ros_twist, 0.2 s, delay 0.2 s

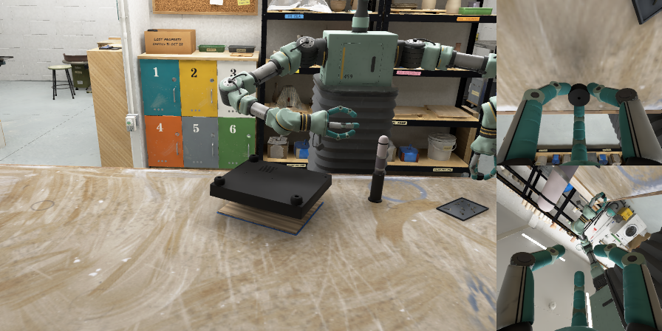R 410 -71 240, 1 100 -1, -99 0 -16, 51, tips 0 -33 147, 29 17 146, -29 17 147. L 386 413 52, 0 -1 -100, 49 -87 1, 28, tips 0 22 146, 19 -12 146, -19 -11 146. Base. Camera 1805 -383 641, -93 -3 -38, -4 100 1

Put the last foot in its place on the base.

right_twist: {linear: {x: 0.000, y: 0.012, z: -0.001}, angular: {x: 0.00, y: 0.00, z: 0.00}}
right_gripper: {position: 0.052}
right_thumb: {thumb_x: 0.000, thumb_y: 0.000, thumb_z: 0.000}
right_index: {index_x: 0.000, index_y: 0.000, index_z: 0.000}
right_middle: {middle_x: 0.000, middle_y: 0.000, middle_z: 0.000}
left_twist: {linear: {x: 0.010, y: -0.173, z: 0.078}, angular: {x: -0.65, y: -0.02, z: -0.05}}
left_gripper: {position: 0.013}
left_thumb: {thumb_x: 0.000, thumb_y: 0.000, thumb_z: 0.000}
left_index: {index_x: 0.000, index_y: 0.000, index_z: 0.000}
left_middle: {middle_x: 0.000, middle_y: 0.000, middle_z: 0.000}
cmd_vel: {linear: {x: 0.000, y: 0.000}, angular: {z: 0.00}}
